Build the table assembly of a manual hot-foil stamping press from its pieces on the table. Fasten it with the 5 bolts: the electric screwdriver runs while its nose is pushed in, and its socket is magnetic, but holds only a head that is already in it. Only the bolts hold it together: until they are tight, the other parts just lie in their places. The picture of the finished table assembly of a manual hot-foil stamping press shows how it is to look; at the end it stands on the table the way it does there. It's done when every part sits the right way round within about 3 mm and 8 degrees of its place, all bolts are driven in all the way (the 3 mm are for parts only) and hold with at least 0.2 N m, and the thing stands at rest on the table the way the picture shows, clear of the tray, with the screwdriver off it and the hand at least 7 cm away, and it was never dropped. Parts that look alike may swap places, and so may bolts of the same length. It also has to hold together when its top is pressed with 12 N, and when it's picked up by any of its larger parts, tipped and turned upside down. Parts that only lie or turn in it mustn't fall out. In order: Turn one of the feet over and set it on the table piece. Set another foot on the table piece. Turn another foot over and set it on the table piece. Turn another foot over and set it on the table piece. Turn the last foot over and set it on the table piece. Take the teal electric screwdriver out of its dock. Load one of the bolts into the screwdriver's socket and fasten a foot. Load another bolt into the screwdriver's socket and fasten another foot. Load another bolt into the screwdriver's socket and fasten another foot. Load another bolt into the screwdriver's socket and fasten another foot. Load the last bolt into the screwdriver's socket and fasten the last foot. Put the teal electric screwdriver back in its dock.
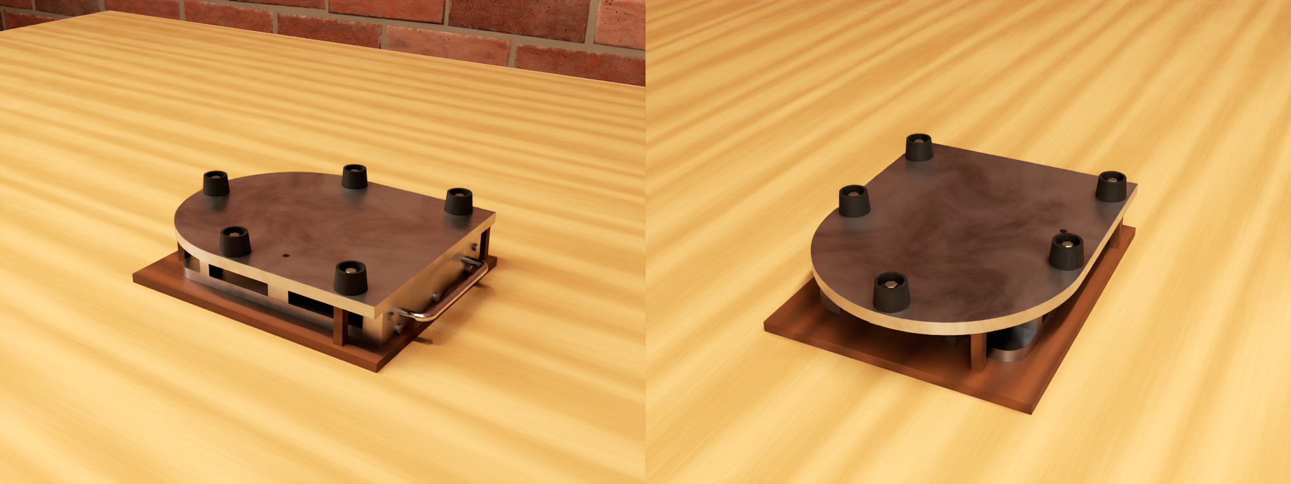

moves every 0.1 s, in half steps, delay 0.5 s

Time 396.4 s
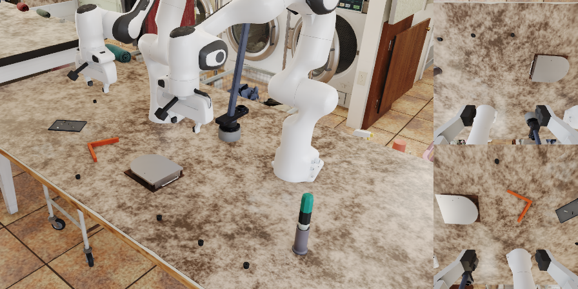C530 R393655617500600500423500564080e454566713 L479651536500600500423500564080e574565602

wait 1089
L500500500500500500497
R497508496 L496506503502500501500
R494518490500500500491 L489514508503500504490
R488534479500502500500 L481526511506500510500
R484548468500504500486 L473532514514500518495
R481566460500508500500 L472536511520500523500
R479578450500512500490 L474532512523500526495
R478584445500514500500 L477530511524500529500
R476586444497514501491 L480528510524500529495
R473584445497514501500 L480528510524500529500
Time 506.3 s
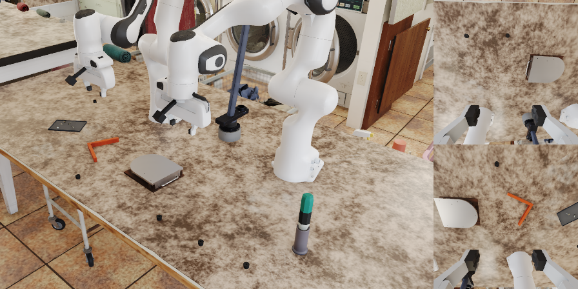C530 R390661612500600500424500565062e448566707 L475656538493600506423491563065e572565600

R470584448497514501491 L481526511524498529495
R468584447497514501500 L481526513524498529500
R469586445498514499500 L478526514522500528495
R472588447500512500500 L478528514523500526500
R473588449499512502500 L480526515525500527495
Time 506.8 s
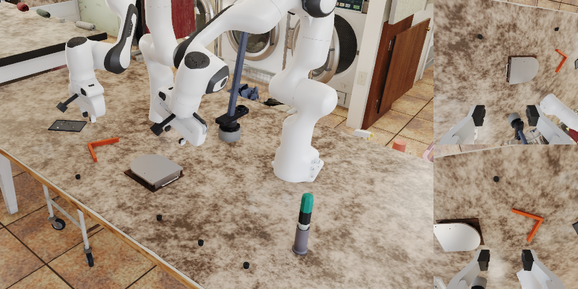C530 R384683598500600501433500574043e426569689 L469664541468591527430459558055e569566594

R480582457497510501500 L481526513524500529500
R486574469497506501500 L480526510524500529495
R492556480 L480526510525500527500
R496536489 L480526510525498527495
R497516496 L480524510524498529500
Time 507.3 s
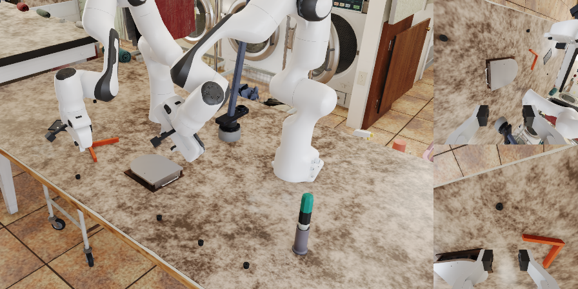C530 R376706584501600501442500582034e407583671 L463671545447572544444431546040e564567587

L480522510524500529500
L480522510524500529500
L479522512525500527500
L479522512525500527500
L478522514524500529500
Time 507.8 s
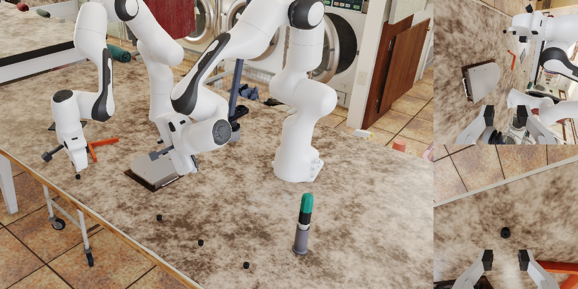C530 R374719580500600500445500583034e402592663 L457677548431545557465411529030e555571576

L472524517521500526500
L465526523519500520500
L465518521512500512500
L473510518
L484500510
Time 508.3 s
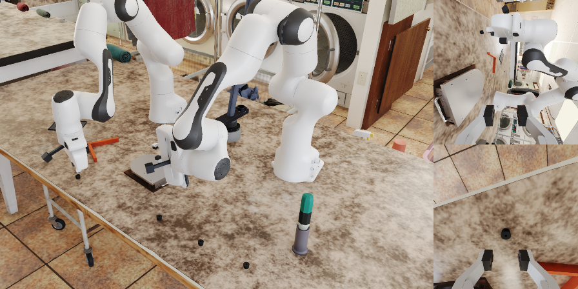C530 R374719580500600500445500583034e402591663 L451683551423513563490401509030e546579563

hold
hold
hold
hold
hold
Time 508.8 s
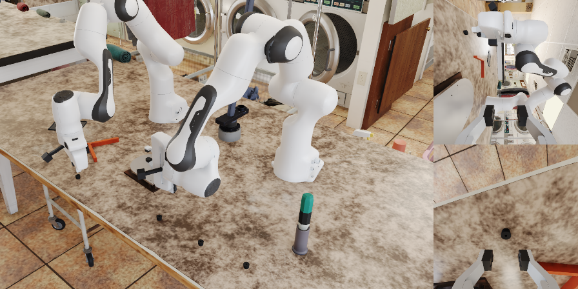C530 R374719580500600500445500583034e402591663 L444687556423500564501400500030e539586557

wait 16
R500502500
R500510500
R502522501
R500532500
R498538499
R500534500
R504526500
R501512498
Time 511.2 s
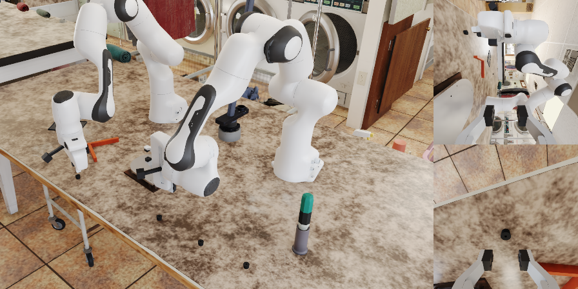C530 R374720580500600500445500583034e402593662 L444687556423500564500400500030e539586557

hold
hold
R500500500500502500466
hold
R500500500500500500500
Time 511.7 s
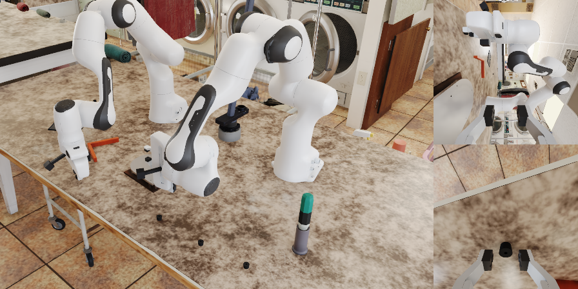C530 R374728580500600500445500583034e400597659 L444687556423500564500400500030e539586557

hold
hold
hold
hold
hold
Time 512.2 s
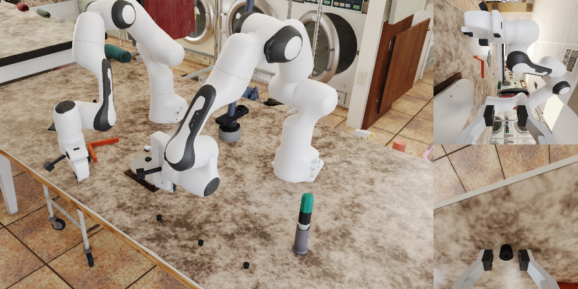C530 R374728580500600500445500584024e400597659 L444687556423500564500400500030e539586557

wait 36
R500498500
R502490501
R504476500
R517454501500506500500
R531440506500514500500
R544438510500524500500
R549444517503532499500
R551450518503536499500
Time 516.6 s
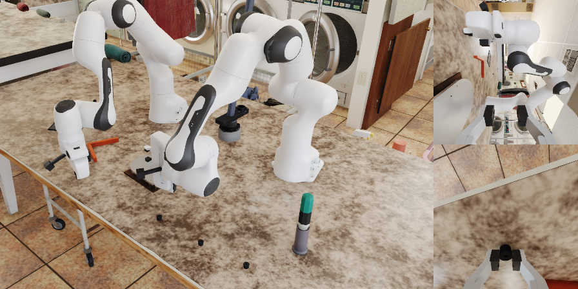C530 R374726580500600500445500584016e401596660 L444687556423500564500400500030e539586557

R550454515500538500500
R552456512500538500500
R554456508501536498500
R555460502500536496500
R554466499496534494500
